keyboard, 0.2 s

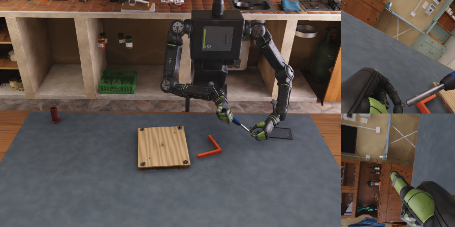R 310 943 1361, 61 -34 -72, -59 41 -70, 0, tips 65 95 80, 23 40 64, 5 41 70, -11 39 71, -29 44 70. L 418 1124 1437, -94 33 -5, -5 -1 100, 0, tips 17 -39 106, 19 -52 108, 6 -43 71, -10 -40 64, -21 -39 57. Base. Camera 1201, 1 57 82, 100 -1 0

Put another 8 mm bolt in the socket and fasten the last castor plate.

L> a1 r2 w1 i1
